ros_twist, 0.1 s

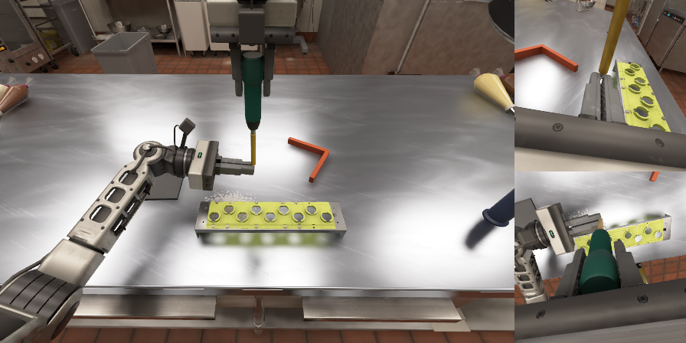R 487 8 282, 2 1 -100, 0 -100 -1, 34. L 485 19 97, 0 -99 -13, -100 0 0, 3. Base. Head 0 45. Camera 122 0 449, 71 0 -71, 0 -100 0

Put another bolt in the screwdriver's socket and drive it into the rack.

right_twist: {linear: {x: 0.000, y: -0.001, z: -0.020}, angular: {x: 0.00, y: 0.00, z: 0.00}}
right_gripper: {position: 0.025}
left_twist: {linear: {x: 0.000, y: 0.000, z: 0.000}, angular: {x: 0.00, y: 0.00, z: 0.00}}
left_gripper: {position: 0.005}
cmd_vel: {linear: {x: 0.000, y: 0.000}, angular: {z: 0.00}}
head: {pan: 0.00, tilt: 0.00}
